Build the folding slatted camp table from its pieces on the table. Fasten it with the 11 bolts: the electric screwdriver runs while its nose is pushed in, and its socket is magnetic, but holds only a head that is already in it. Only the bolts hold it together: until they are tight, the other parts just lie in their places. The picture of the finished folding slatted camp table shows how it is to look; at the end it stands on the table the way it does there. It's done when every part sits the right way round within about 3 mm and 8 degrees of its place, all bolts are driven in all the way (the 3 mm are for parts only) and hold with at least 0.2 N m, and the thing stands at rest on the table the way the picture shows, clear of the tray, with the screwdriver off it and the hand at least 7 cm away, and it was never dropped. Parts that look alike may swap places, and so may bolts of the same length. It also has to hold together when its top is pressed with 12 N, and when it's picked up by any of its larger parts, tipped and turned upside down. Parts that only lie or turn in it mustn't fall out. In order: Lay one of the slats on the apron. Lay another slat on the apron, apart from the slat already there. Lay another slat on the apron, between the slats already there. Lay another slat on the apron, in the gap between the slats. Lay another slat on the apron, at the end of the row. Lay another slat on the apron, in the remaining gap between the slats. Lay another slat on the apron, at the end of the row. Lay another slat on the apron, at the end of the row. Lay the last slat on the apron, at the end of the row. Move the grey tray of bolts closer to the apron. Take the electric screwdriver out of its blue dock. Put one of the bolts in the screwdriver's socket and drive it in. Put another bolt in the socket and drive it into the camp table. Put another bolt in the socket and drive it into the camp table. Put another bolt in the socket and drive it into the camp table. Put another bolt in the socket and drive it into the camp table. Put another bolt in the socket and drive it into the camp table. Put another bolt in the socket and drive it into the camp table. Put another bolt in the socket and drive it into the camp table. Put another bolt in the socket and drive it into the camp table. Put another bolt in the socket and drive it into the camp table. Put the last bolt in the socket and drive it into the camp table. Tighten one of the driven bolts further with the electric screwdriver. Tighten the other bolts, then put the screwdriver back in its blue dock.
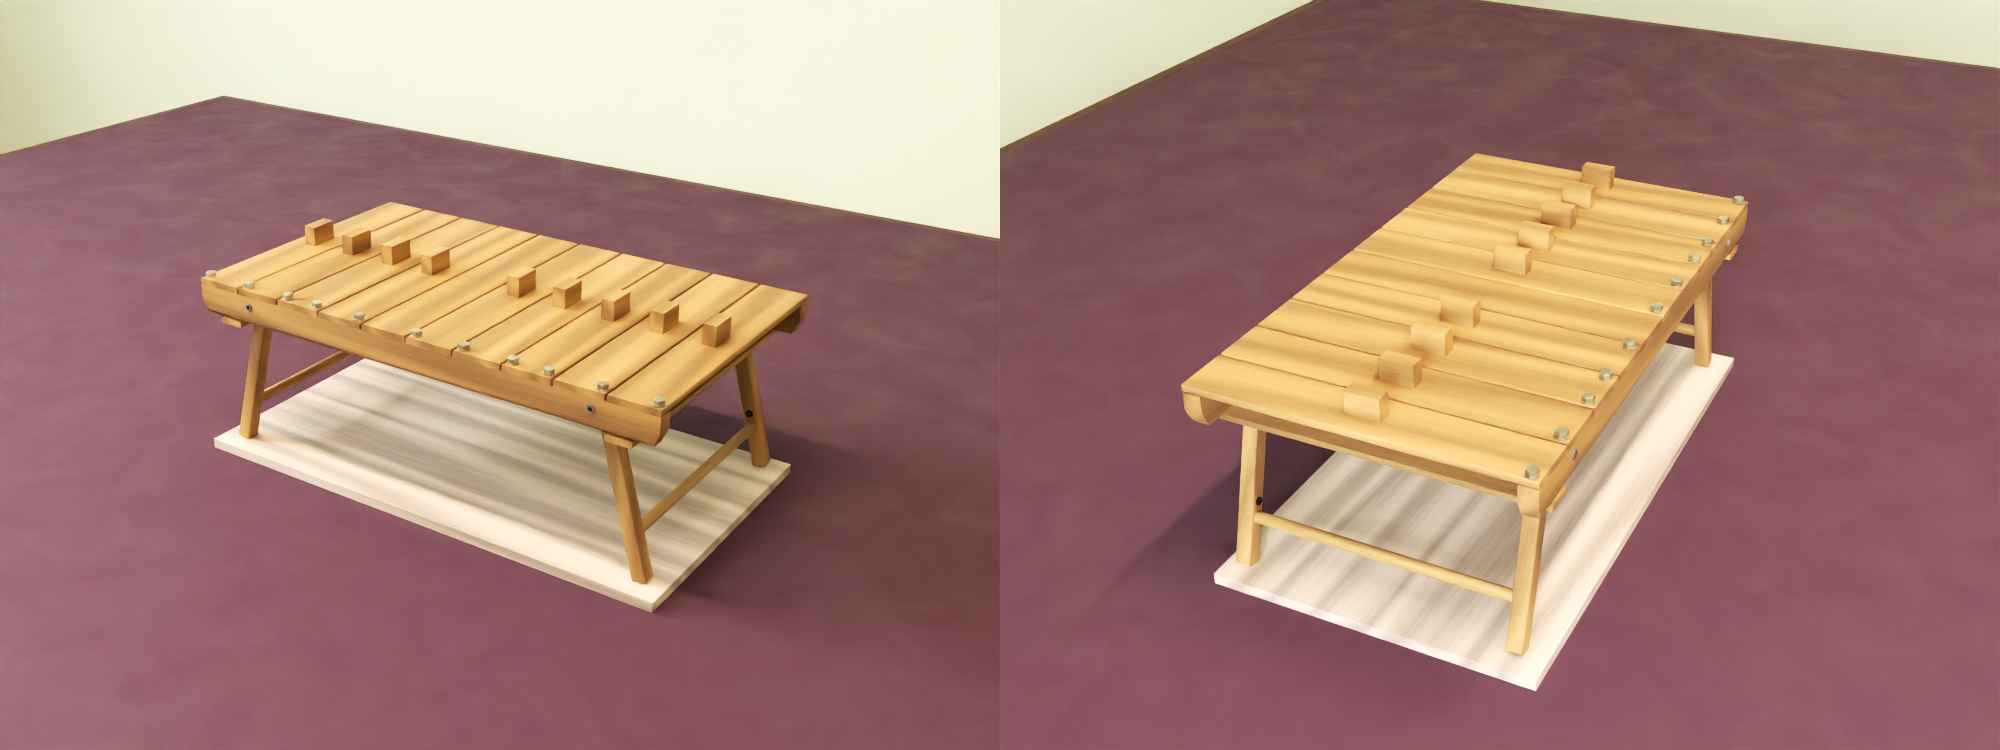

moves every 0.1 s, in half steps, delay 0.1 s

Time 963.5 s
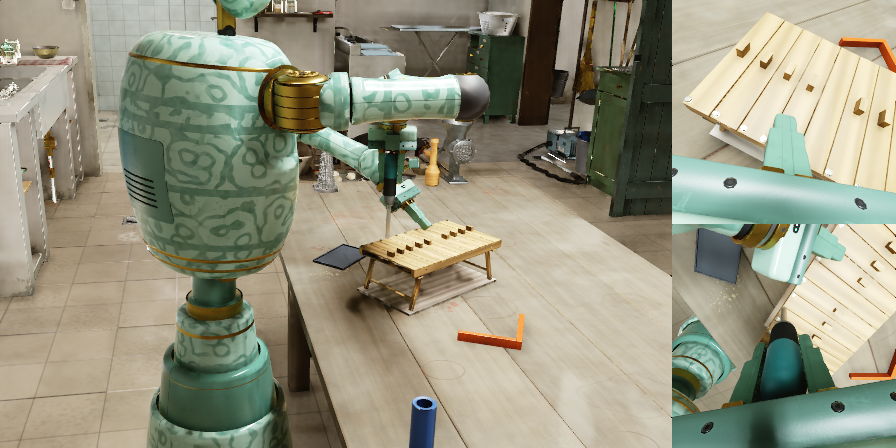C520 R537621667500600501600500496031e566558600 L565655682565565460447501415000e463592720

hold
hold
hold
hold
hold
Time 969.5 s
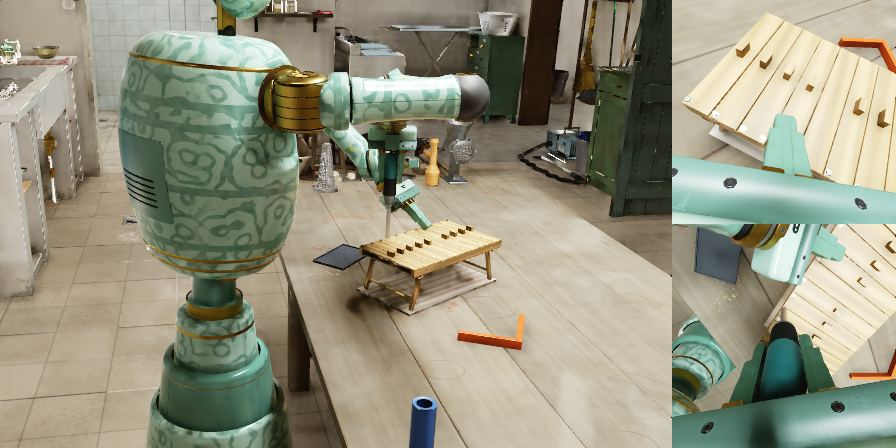C520 R537621667500600501600500496031e566558600 L565655682565565459447500415000e473575716

L499488501
L484472509501500501500
R499508499 L467462517504500502500
L447460528508498503500
L428466534511496503500
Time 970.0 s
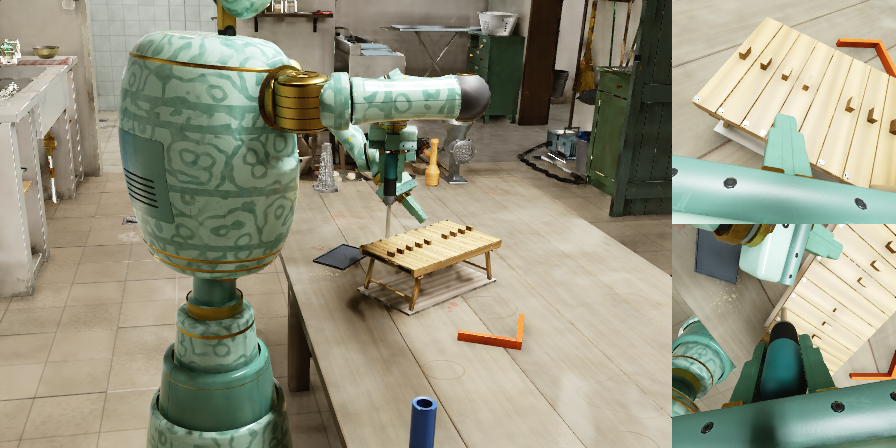C520 R537621667500600501600500496031e566558600 L561650684564566461447501415000e471567720

L414472540517494503500
L405480542521494505500
R500510500 L401486541524492505500
L397492536525492506500e440472548
L396494532528492507500
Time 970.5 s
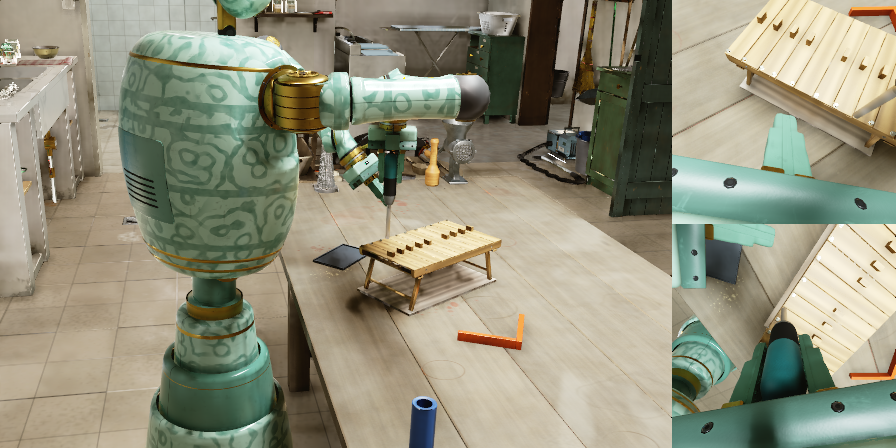C520 R537621667500600501600500496031e566558600 L538644694564573476452514413000e456556737

R500508500 L399498526529490508500e457484527
L402500512531490510500e462508524
L403506495532490511500e470536520
L422510472527492511500e500548503
L445510447521494508500
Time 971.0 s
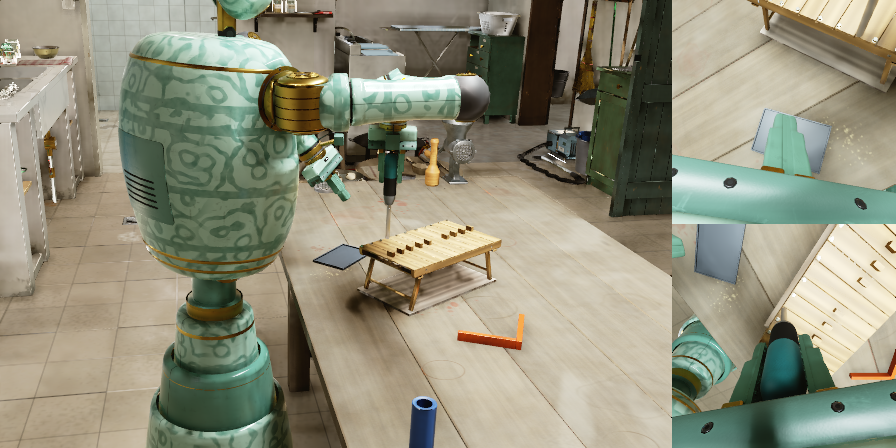C520 R537621667500600501600500496031e566559600 L511643698559581503458534416000e443556745

R500510497 L480516423513496505500
L513518406507498502500
L534520405
L547518410
L557516414
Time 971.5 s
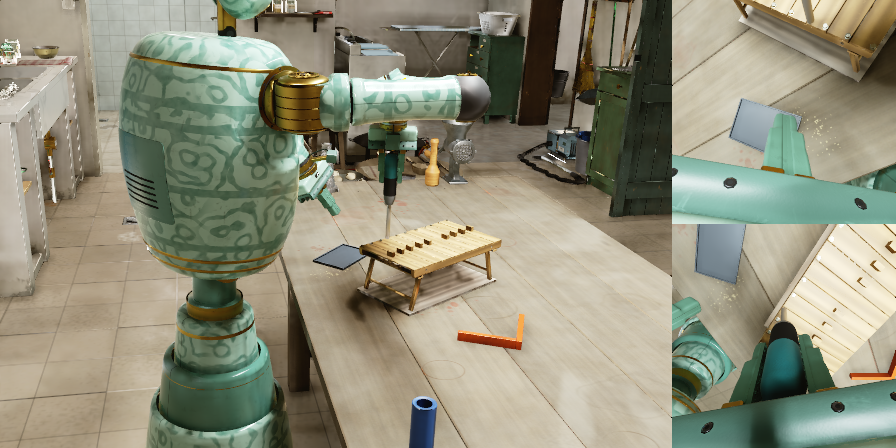C520 R537621666500600502600500496031e566559600 L508647678556582513459541419000e461567733

L564514416
L563510421
L558510427e533524430
L549510438e523532443
L540510449e508548459
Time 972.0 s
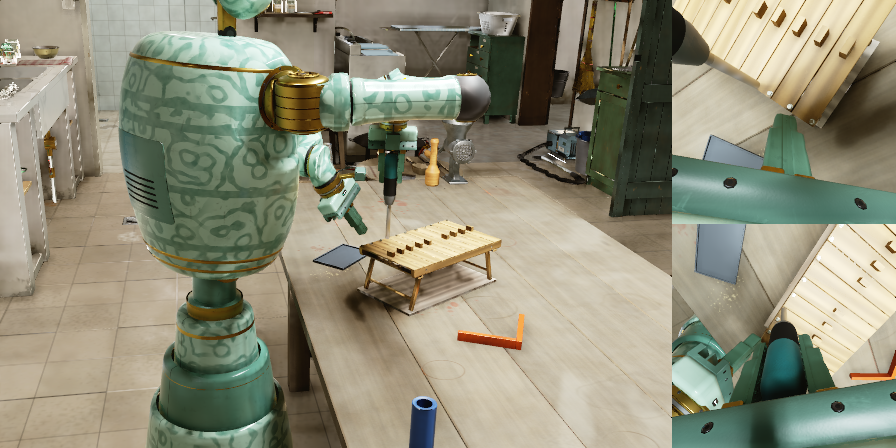C520 R537621666500600502600500496031e566559600 L526651655555582514459541419000e476575709

L531514463e498558472
R500508500 L523516475e492554480
L515516486500500500500
L507514493
L501508499
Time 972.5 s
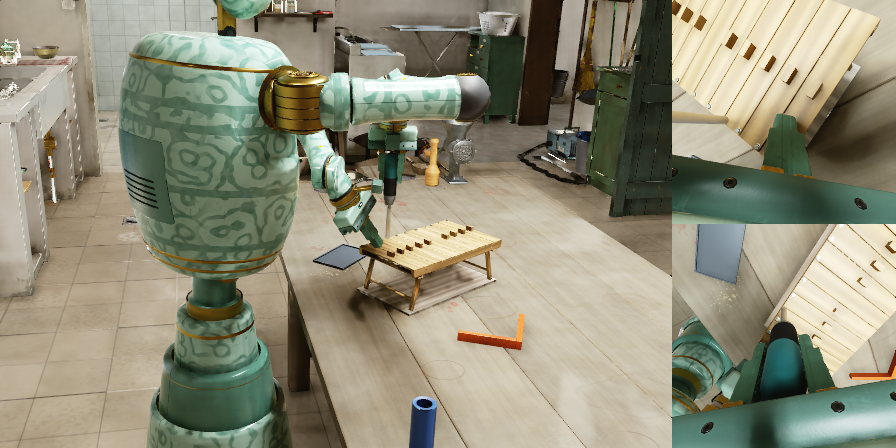C520 R537621667500600502600500496031e566559600 L532655647555582514459541418000e476585704

L499504501
L499504501
hold
hold
hold
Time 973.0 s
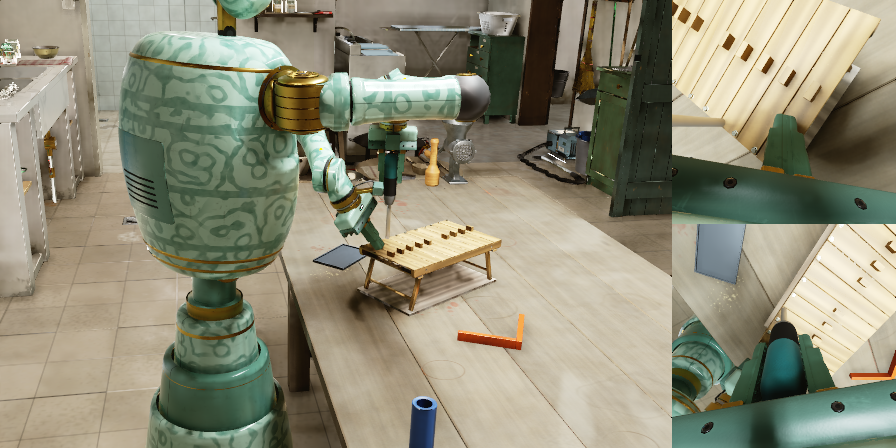C520 R537621667500600502600500496031e566559600 L532655647555582514459541418000e476586703

hold
hold
hold
hold
hold
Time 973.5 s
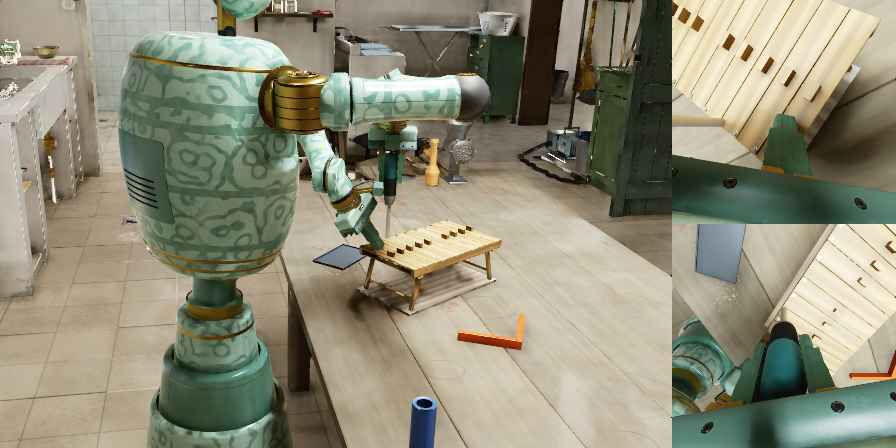C520 R537621667500600502600500496031e566559600 L532655647556582514459541418000e476586703

hold
hold
hold
hold
hold
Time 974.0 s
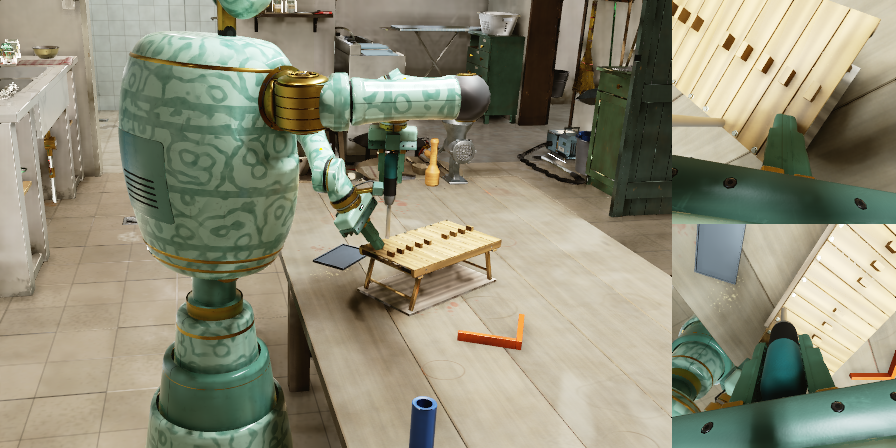C520 R537621667500600502600500496031e566559600 L532655647556582514459541418000e476586703

hold
hold
hold
hold
hold
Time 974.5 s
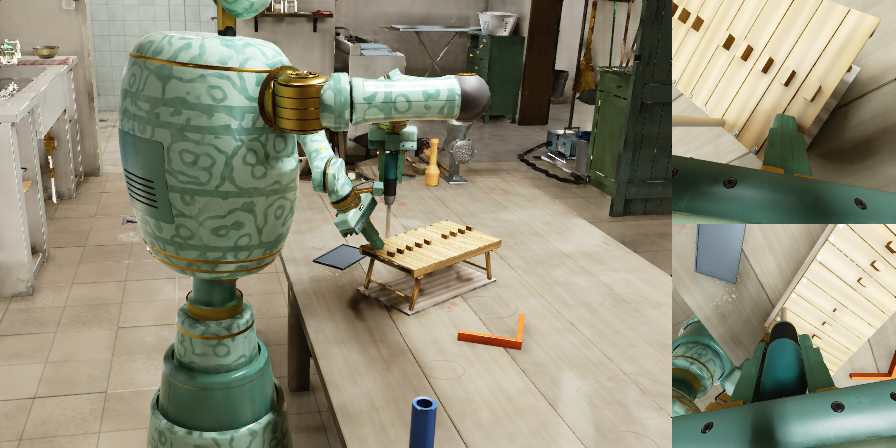C520 R537621667500600502600500496031e566559600 L532655647556582514459541418000e476586703

hold
hold
hold
hold
hold
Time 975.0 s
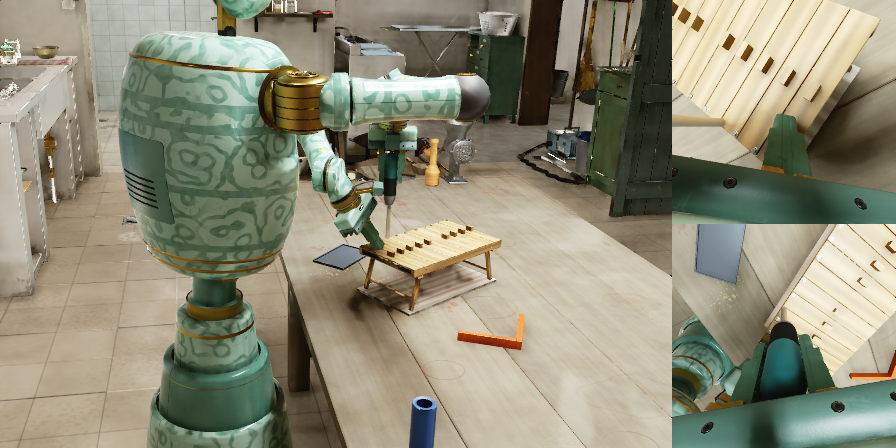C520 R537621667500600502600500496031e566559600 L532655647556582514459541418000e476586703

hold
hold
hold
hold
hold
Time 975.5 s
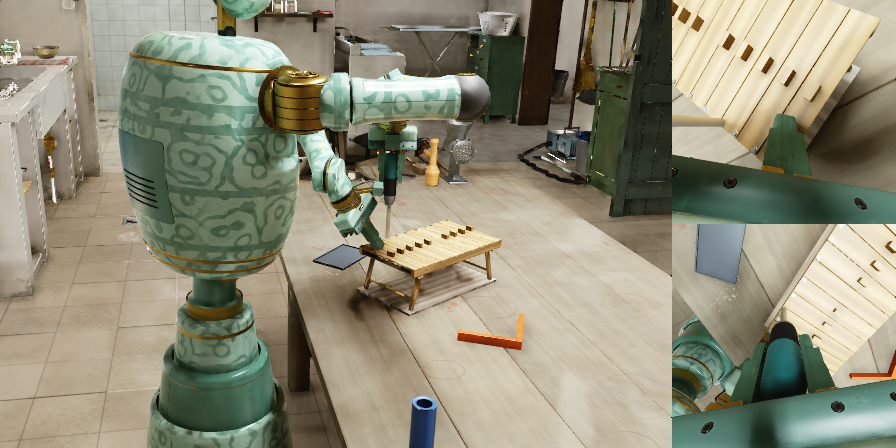C520 R537621667500600502600500496031e566559600 L532655647555582514459541418000e476586703

hold
hold
hold
hold
hold
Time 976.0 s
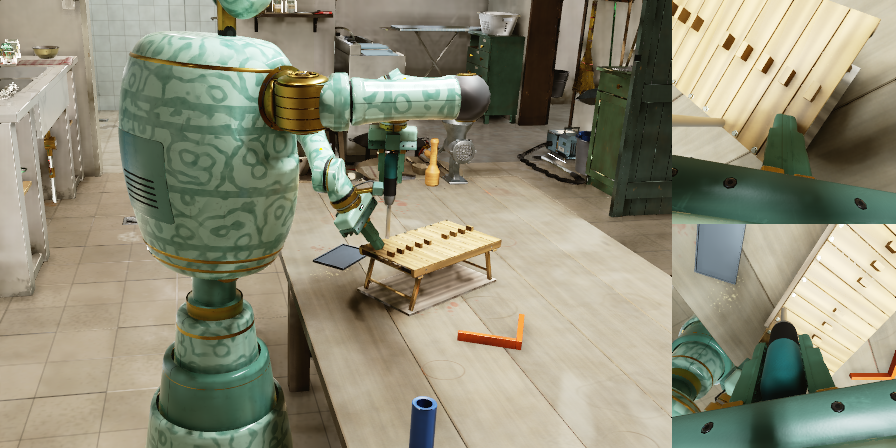C520 R537621667500600502600500496031e566559600 L532655647555582514459541418000e476586703

hold
hold
hold
hold
R499504499
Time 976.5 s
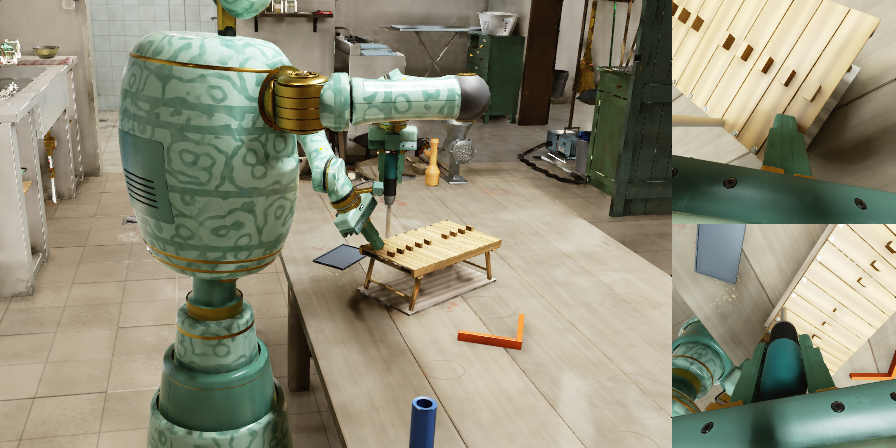C520 R537621667500600502600500496031e566559600 L532655647555582514459541418000e476586703

R500496500
R500490500
R501488501
R506484503
R512482507
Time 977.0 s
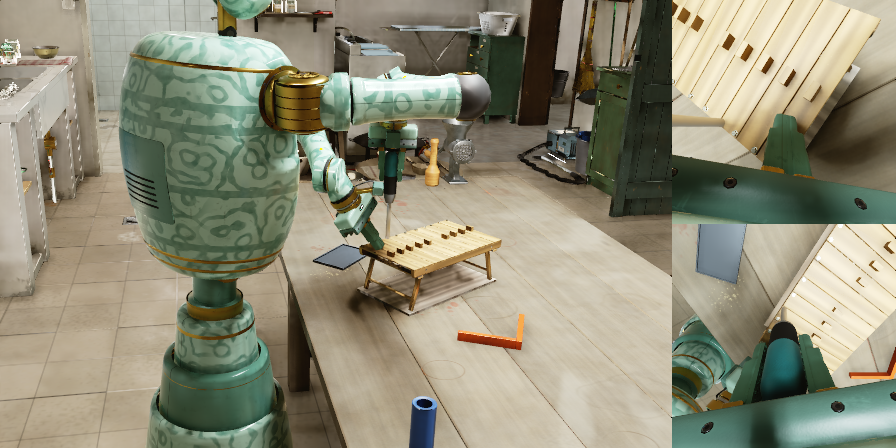C520 R537620667499600501600501496031e566558600 L532656647555582513459541418000e476586703

R517488512
R518494513
R517498512
R512502510
R511504509
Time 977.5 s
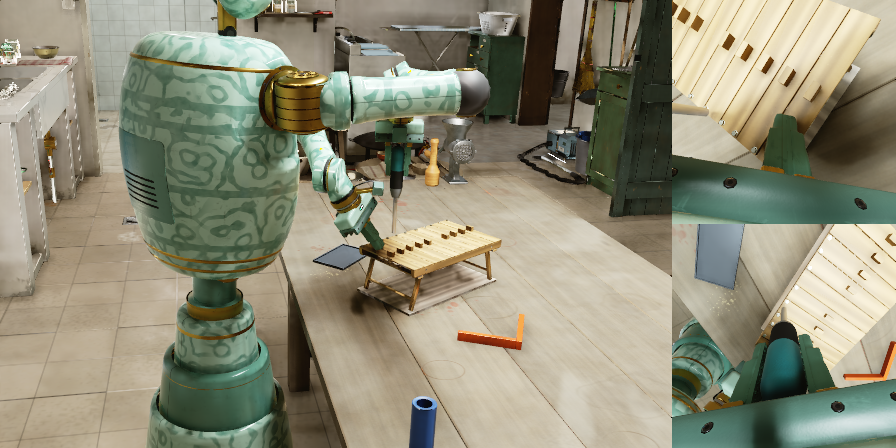C520 R541617670499600501600501496031e566556601 L532655647555582513459541418000e476586703

R508504506
R506502503
hold
hold
hold
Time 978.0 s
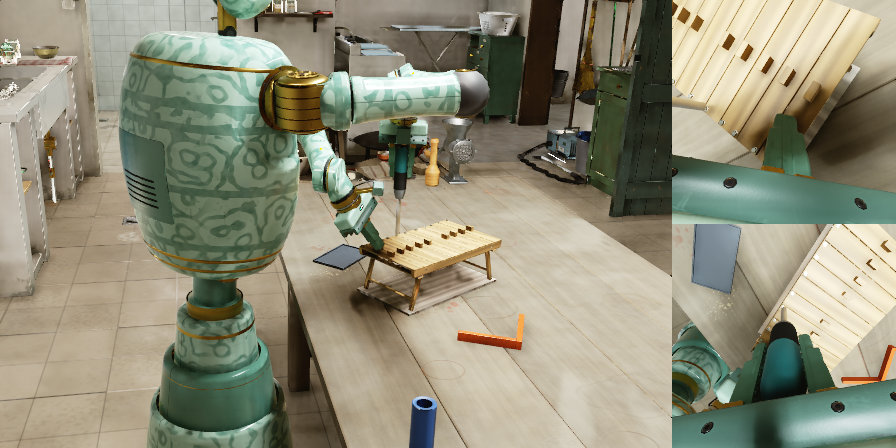C520 R543619671500600502600500496031e565557602 L532656647555582513459541418000e476586703

hold
hold
hold
hold
hold
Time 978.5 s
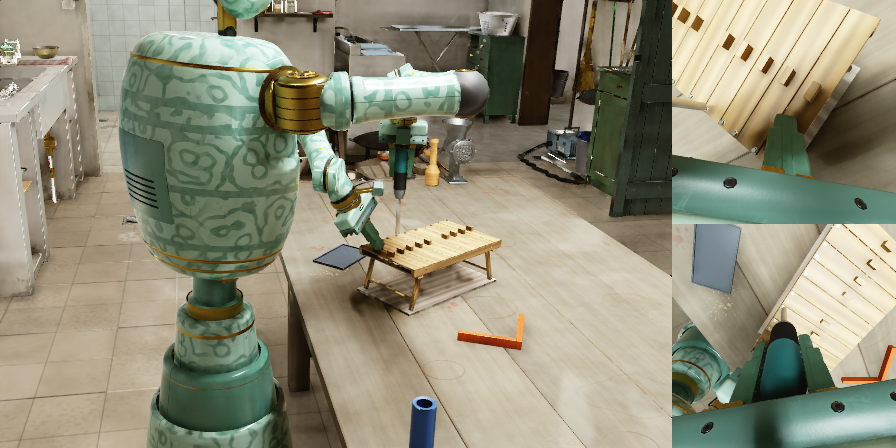C520 R543619671500600502600500496031e565557602 L532656647555582513459541418000e476586703

hold
hold
hold
hold
hold
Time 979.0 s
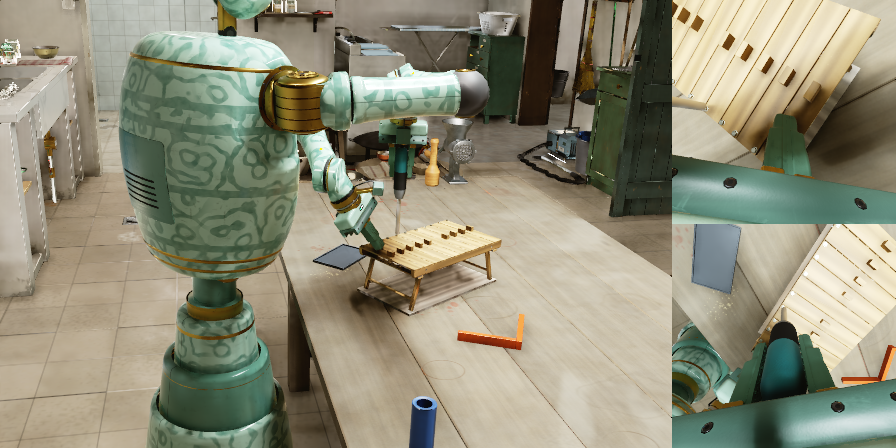C520 R543619671500600502600500496031e565557602 L532656647555582513459541418000e476586703

hold
hold
hold
hold
hold
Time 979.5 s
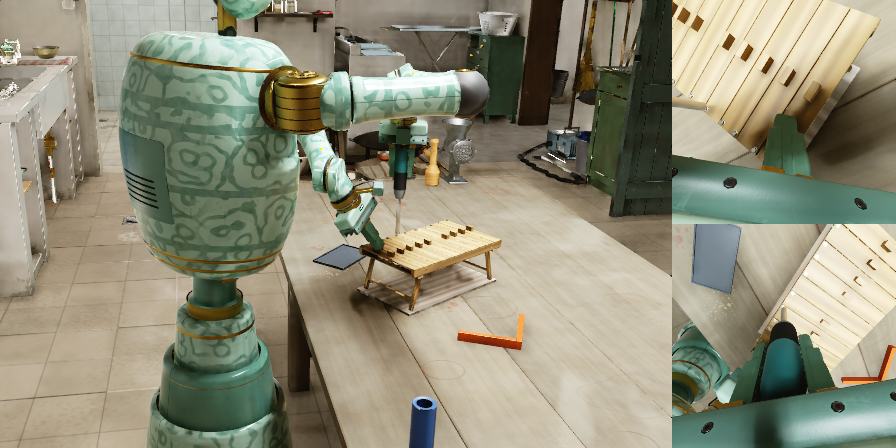C520 R543619671500600502600500496031e565557602 L532656647555582513459541418000e476586703

R500496500
hold
R500498500
hold
hold
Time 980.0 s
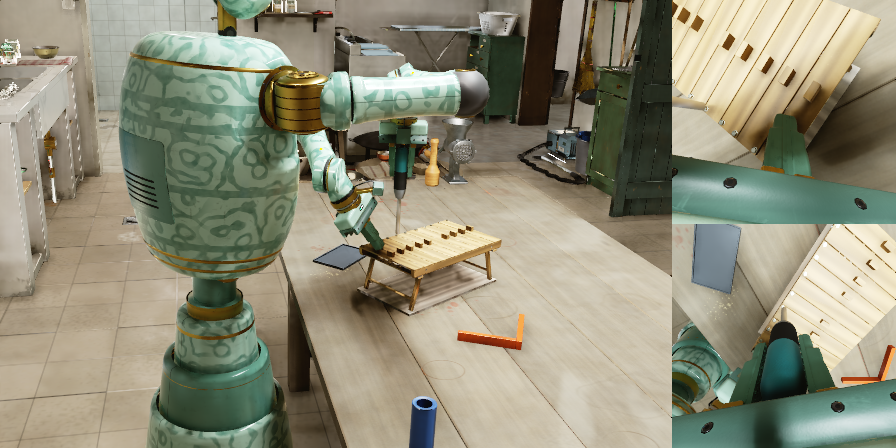C520 R543619671500600502600500496031e565557602 L532656647555582513459541418000e476586703

hold
hold
hold
hold
hold
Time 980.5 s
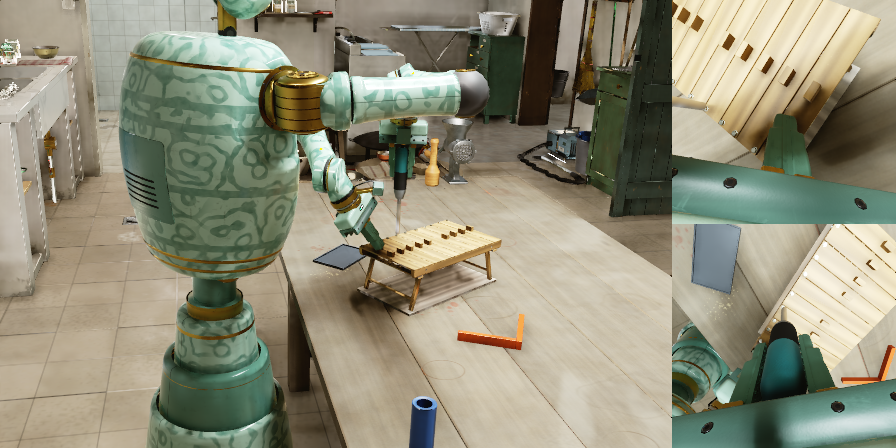C520 R543619671500600502600500496031e565557602 L532656647555582513459541418000e476586703

hold
hold
hold
hold
hold
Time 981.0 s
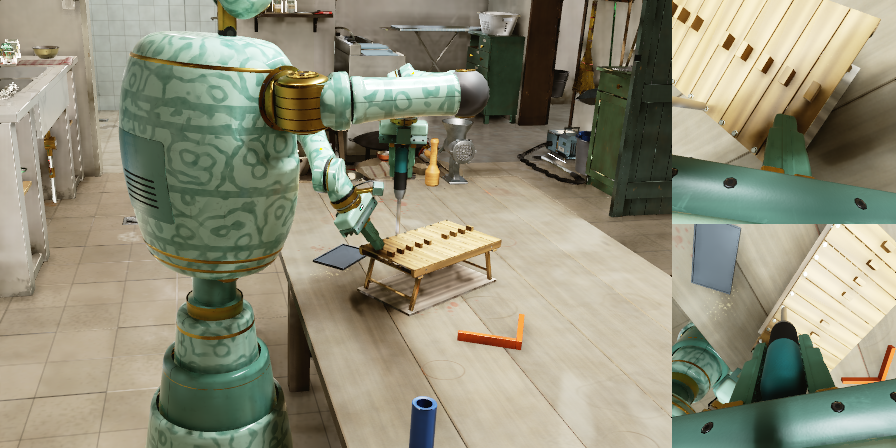C520 R543619671500600502600500496031e565557602 L532656647555582513459541418000e476586703

hold
hold
hold
hold
hold
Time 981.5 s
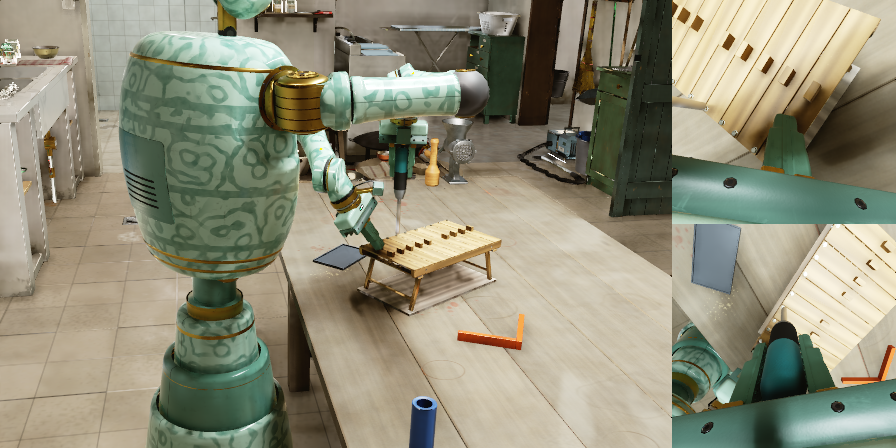C520 R543619671500600502600500496031e565557602 L532656647555582513459541418000e476586703

R497496500
hold
hold
R499500499
hold
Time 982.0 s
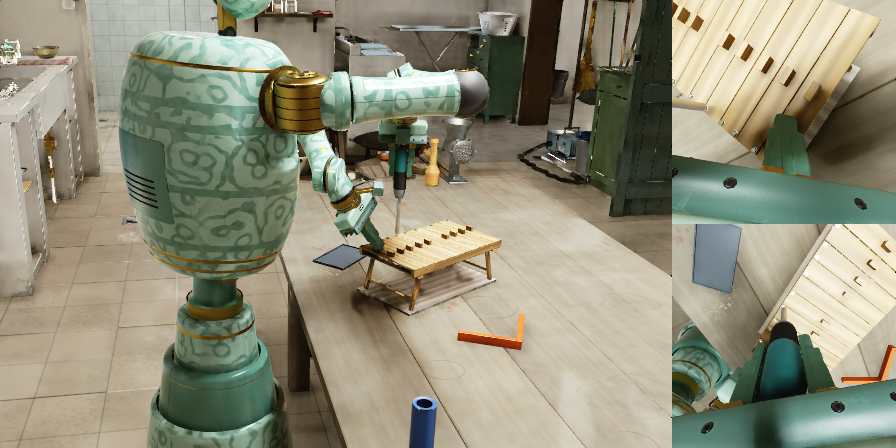C520 R543618671500600502600500496031e565557602 L532656647555582513459541418000e476586703

hold
hold
hold
R500498500
hold
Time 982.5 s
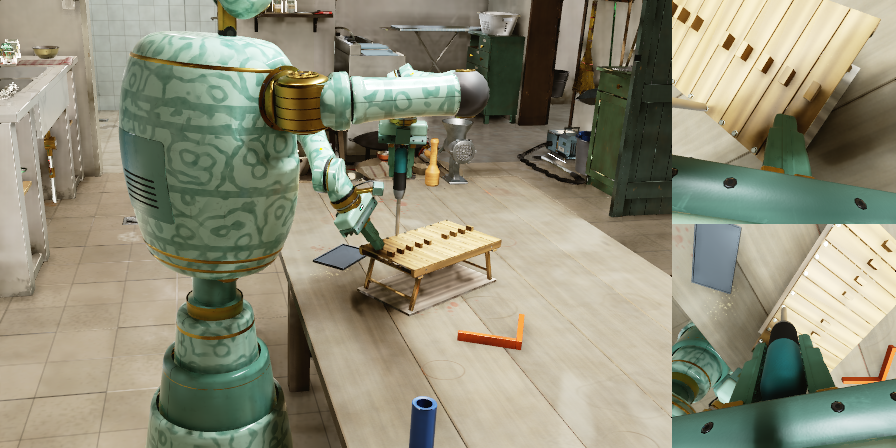C520 R543619671500600502600500496031e565557602 L532656647555582513459541418000e476586703

hold
hold
hold
hold
hold
